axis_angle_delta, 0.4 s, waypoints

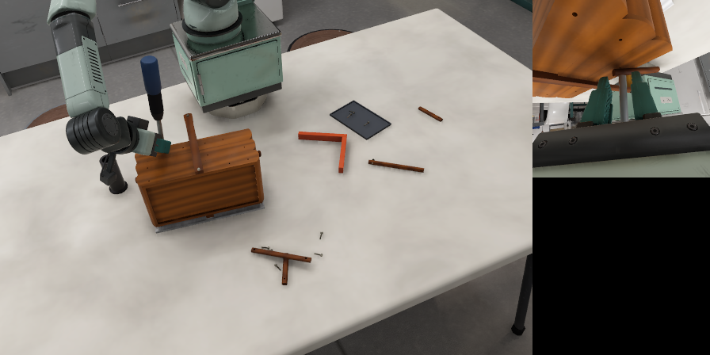R 331 -282 187, -47 49 -73, -72 -70 0, 28. Camera 1240 -337 920, -67 22 -70, 39 92 -8

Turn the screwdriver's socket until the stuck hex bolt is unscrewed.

position: -0.3 -0.3 0.0; rotation: -0.01 0.00 -1.00 16.0
